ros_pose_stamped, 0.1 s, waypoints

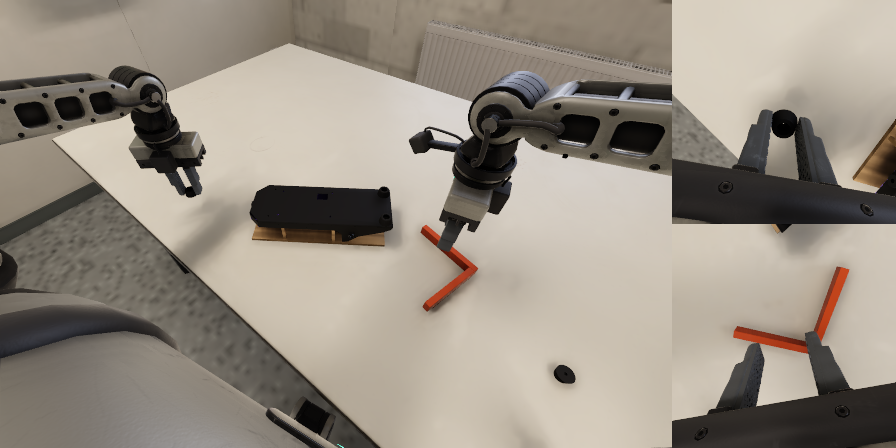R 449 3 123, 0 0 -100, 100 0 0, 40. L 373 518 65, 0 0 -100, 51 -86 0, 23. Base. Head 27 50. Camera 109 35 488, 57 29 -77, 45 -89 0
right_pose: {position: {x: 0.4488, y: 0.0032, z: 0.1232}, orientation: {x: 0.709, y: 0.706, z: -0.001, w: 0.002}}
right_gripper: {position: 0.0404}
left_pose: {position: {x: 0.3725, y: 0.5177, z: 0.0654}, orientation: {x: -0.964, y: -0.265, z: -0.001, w: 0.002}}
left_gripper: {position: 0.0231}
base: {forward: 0.0000, left: 0.0000, turn_left: 0.000}
head: {pan: 0.469, tilt: 0.873}

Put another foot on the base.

right_pose: {position: {x: 0.4217, y: -0.0626, z: 0.1105}, orientation: {x: 0.712, y: 0.702, z: -0.002, w: -0.001}}
right_gripper: {position: 0.0413}
left_pose: {position: {x: 0.3768, y: 0.4512, z: 0.0961}, orientation: {x: -0.998, y: -0.068, z: 0.000, w: 0.002}}
left_gripper: {position: 0.0000}
base: {forward: 0.0001, left: -0.0001, turn_left: 0.000}
head: {pan: 0.466, tilt: 0.873}
